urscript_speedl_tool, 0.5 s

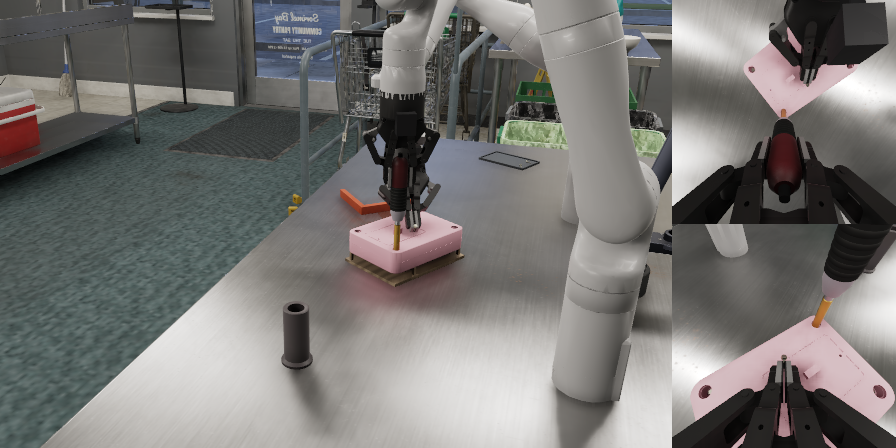R 153 488 1180, 7 70 -71, -99 -1 -11, 1. L 113 365 1093, 1 100 2, 100 -1 7, 29. Camera 579, 0 39 92, 100 0 0

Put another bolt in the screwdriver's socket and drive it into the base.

speedl(in_tool([0.000, 0.000, 0.000, 0.00, 0.00, 0.00]), a=5) # right
rq_move(255) # right
speedl(in_tool([0.001, -0.001, -0.037, 0.00, 0.00, 0.00]), a=5) # left
rq_move(255) # left
